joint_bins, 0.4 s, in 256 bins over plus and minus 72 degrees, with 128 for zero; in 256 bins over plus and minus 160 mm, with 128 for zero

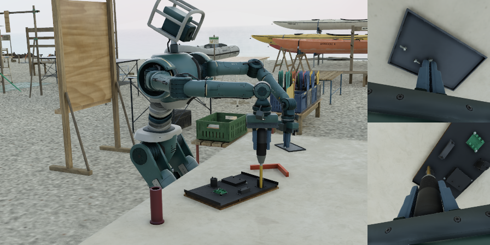R joints 89 46 -91 63 -90 89 82, 571 -369 938, -1 -1 -100, -91 -42 1, 36. L joints 90 43 -125 80 -79 56 92, 499 296 775, -2 -4 -100, 86 -50 0, 2. Torso joints 383. Base. Camera 1062 -1982 1379, -44 88 -20, 90 44 -3

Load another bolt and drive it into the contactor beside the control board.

128 128 128 128 128 128 128 1 128 128 128 128 128 128 128 1 128 128 128 128
